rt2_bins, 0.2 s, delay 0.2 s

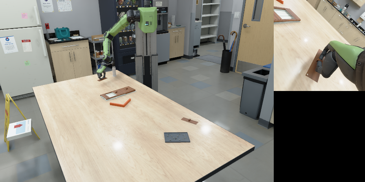R 253 -515 54, 0 0 -100, 72 -70 0, 0, tips 18 38 106, 19 57 107, 7 45 63, -10 43 56. Base. Camera 2301 -343 778, -91 8 -40, 11 99 -4

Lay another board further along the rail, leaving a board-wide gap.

0 136 117 129 125 126 100 255 128 128 128 128 128 128 128 128 128 128 128 128 128 128 128
